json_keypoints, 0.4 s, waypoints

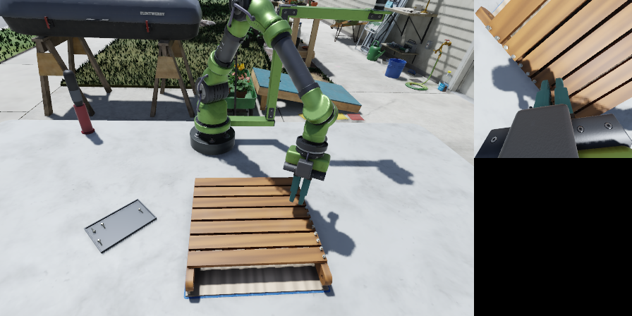R 392 214 96, 18 -9 -98, -46 -89 -1, 11. Camera 838 10 551, -80 8 -60, 7 100 5
{"arm": {"points": [369.6, 224.5, 213.6, 398.9, 227.7, 96.3, 384.7, 200.2, 96.1]}}

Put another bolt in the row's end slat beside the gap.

{"arm": {"points": [410.3, 130.5, 220.1, 418.4, 144.8, 100.3, 395.2, 124.3, 100.2]}}
